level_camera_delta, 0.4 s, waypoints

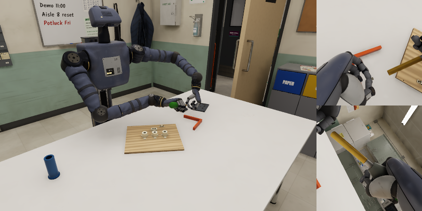R 154 495 1000, 60 59 -54, 72 -69 5, 0, tips 37 65 102, 19 34 73, 6 33 73, -9 29 69, -21 28 68. L 195 534 1159, -68 69 -23, -66 -45 60, 0, tips 18 -40 105, 19 -54 107, 7 -44 66, -10 -41 60, -21 -40 54. Camera 624, 0 41 91, 100 0 0

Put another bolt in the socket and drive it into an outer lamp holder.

R497491500497501502500t497505498i502511482m500508481r499513478l498512476 L495498493500500500501t500498499i500501500m500500500r500500500l500500501
